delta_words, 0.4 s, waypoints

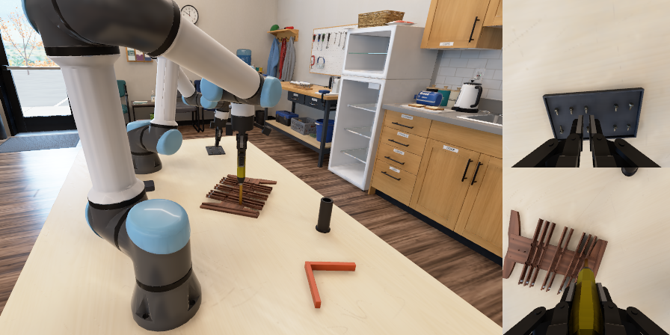R -23 327 904, 0 100 -1, 1 -1 -100, 29. L -184 477 1564, -17 99 -3, 18 0 -98, 8. Camera 521, 1 37 93, 100 -3 0

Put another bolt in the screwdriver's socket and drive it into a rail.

R down 4 tipaway 1 close 10 L left 2 down 15 near 1 ccw 2 open 1
